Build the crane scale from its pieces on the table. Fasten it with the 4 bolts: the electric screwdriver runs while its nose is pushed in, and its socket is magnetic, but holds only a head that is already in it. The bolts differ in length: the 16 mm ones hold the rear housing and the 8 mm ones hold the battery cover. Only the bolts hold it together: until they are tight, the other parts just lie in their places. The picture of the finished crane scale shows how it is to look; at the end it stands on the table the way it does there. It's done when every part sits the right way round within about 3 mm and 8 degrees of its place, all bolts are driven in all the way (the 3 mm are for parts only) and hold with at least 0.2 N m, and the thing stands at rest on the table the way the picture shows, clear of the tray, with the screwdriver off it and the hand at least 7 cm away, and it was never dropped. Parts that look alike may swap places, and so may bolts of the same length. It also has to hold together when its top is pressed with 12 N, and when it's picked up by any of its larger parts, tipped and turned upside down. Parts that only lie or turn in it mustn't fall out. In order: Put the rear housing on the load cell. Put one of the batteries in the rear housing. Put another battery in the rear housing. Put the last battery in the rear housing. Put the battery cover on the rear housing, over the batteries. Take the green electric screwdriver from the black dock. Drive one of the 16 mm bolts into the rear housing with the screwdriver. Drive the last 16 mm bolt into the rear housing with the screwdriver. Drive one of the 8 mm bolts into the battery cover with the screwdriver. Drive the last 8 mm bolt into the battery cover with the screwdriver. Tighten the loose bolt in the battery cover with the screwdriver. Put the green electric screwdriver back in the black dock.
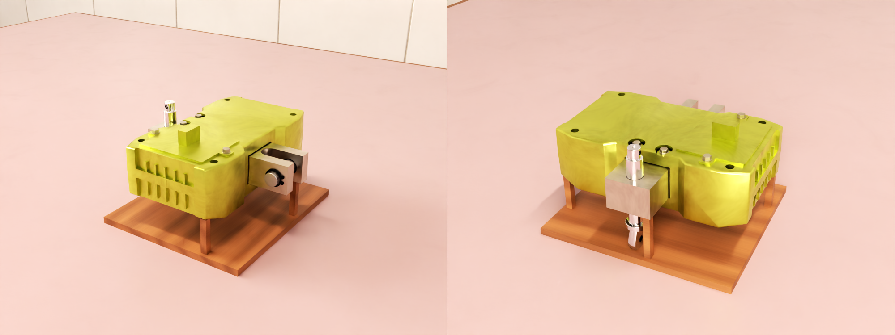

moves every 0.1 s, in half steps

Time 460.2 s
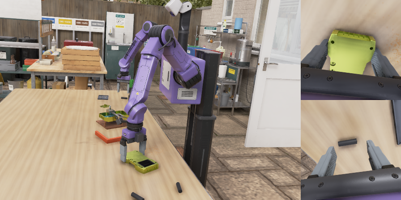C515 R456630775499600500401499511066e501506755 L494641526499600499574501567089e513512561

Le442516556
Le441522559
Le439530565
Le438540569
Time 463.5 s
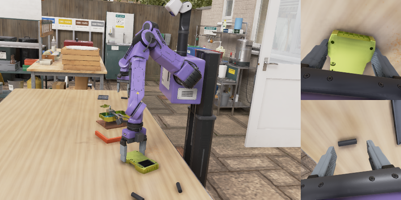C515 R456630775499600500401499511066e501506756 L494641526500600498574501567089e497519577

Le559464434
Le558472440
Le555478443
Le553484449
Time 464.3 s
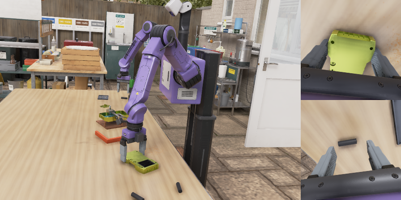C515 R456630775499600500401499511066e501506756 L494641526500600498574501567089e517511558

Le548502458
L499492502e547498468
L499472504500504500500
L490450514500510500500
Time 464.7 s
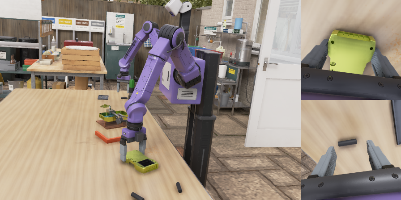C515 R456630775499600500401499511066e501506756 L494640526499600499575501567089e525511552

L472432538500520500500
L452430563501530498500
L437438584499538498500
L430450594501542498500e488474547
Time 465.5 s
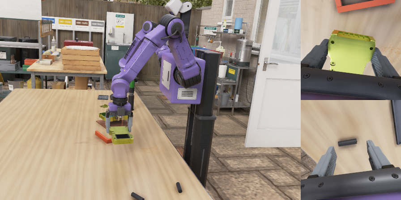C515 R456630775499600500401499511066e501506755 L473621553499600499596501527089e524501568

L433468605500554500500
L440468609502554501500
L452466613502554501500e487498521
L463466616502554501500
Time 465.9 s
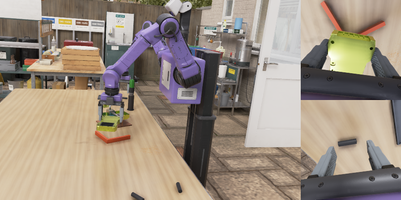C515 R456630775499600500401499511066e501506755 L461616572499600499600501493089e520500573

L473466619500554500500
L483466620500554500500e493494529
L493466623500554500500
L501466623502552501500
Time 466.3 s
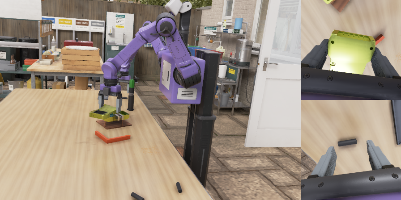C515 R456630775499600500401499511066e501506755 L457610594499600499592500460089e519499578

L507466623502550501500
L511470622500548500500e494494536
L513474623500544500500
L513484619500540500500
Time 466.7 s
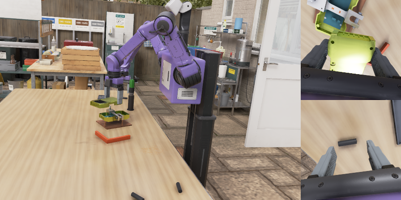C515 R456630775499600500401499511066e501506755 L458604616499600499575500434089e518498585

L512496608502534501500
L510510586502528501500
L506522556502520501500
L503526530502512501500
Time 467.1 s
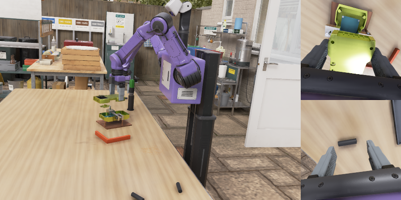C515 R456630775499600500401499511066e501506755 L460605633499600500561501421089e514499593

L501518511
hold
L500500500
hold
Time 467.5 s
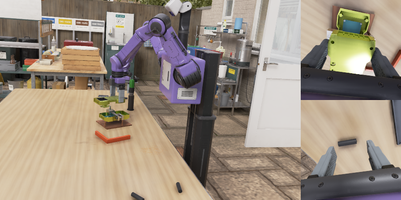C515 R456630775499600500401499511066e501506756 L460608635499600501559501420089e513500594

hold
hold
hold
L501498498498500501500
hold
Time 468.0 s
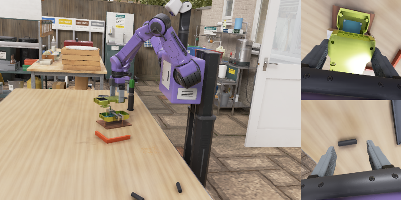C515 R456630775499600500401499511066e501506756 L460608635499600500559501420089e513500594

hold
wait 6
L503502503
L512510510e496504499
L522522517
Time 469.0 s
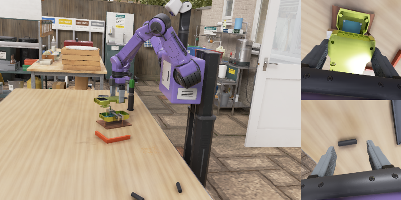C515 R456630775499600500401499511066e501506756 L461608635499600500560501420089e512500595

L529534521
L529544521
L526550518
L519552512
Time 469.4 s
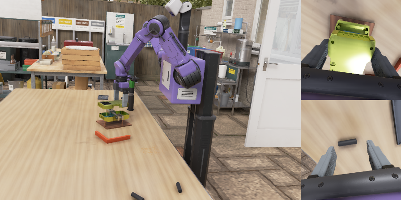C515 R456630775499600500401499511066e501506755 L466616639499600500559501420089e510502599

L510544507
L503534503
hold
hold
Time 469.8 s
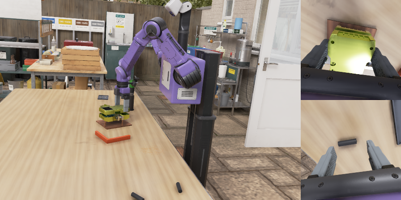C515 R456630775499600500401499511066e501506755 L467623640499600500559501420089e508504602

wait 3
L500500500
hold
L500502500
L501504498
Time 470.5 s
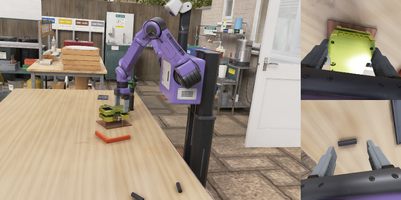C515 R456630775499600500401499511066e501506755 L467623640499600500559501420089e508504602

L501506498
L500506500
L500504500
L500504500
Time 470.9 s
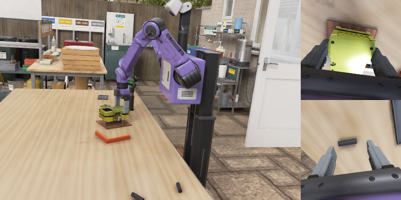C515 R456630775499600500401499511066e501506755 L467624640499600500559501420089e507505603

L500506500
L500506500
L500506500
L500506500
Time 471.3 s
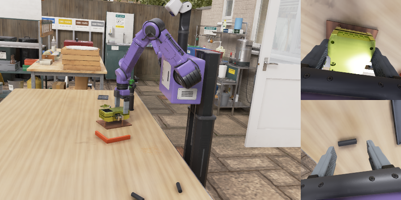C515 R456630775499600500401499511066e501506755 L467625640499600500559501420089e506505603

L502506501
L502504499
L501502498
hold
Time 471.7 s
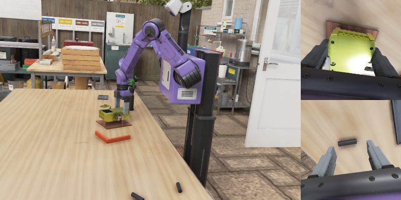C515 R456630775499600500401499511066e501506755 L467626640499600500559501420089e506506604

hold
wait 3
L500502500500500500514
hold
hold
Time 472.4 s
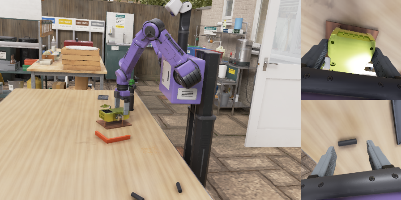C515 R456630775499600500401499511066e501506755 L467627640499600501559501419094e506506603

hold
hold
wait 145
R504506501 L500488500
R508516502 L500468500
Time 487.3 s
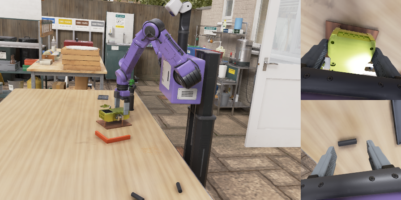C515 R456631775499600500401499511066e501506756 L467626640499600500559501420094e506506604

R511526503 L500448485500494500500
R513532504 L499436462500486500500
R512532502 L495444427500476500500
R508530500 L491462397500468500495e534476435
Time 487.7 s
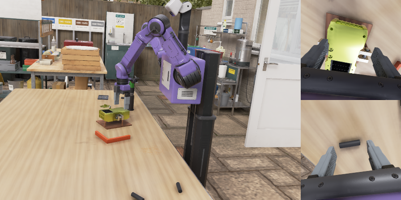C515 R458636776500600500401500511066e499508757 L467616634498600500565502424094e513500597

R502528499 L488482380501464498500
R501526498500500500495 L486494373501462498500
R501520498 L486500371499460498495
R500510500500500500495 L486502371498456499500e519500451
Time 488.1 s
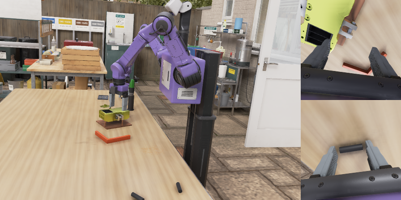C515 R459641776500600500401500511061e496511759 L464614612499600501581502441084e517498585

L488504371498454499495
R500498500500500500495 L488508371498454501500
R500498500 L488508371498454499495e510508459
R500500500500502500495 L488506371498452499500
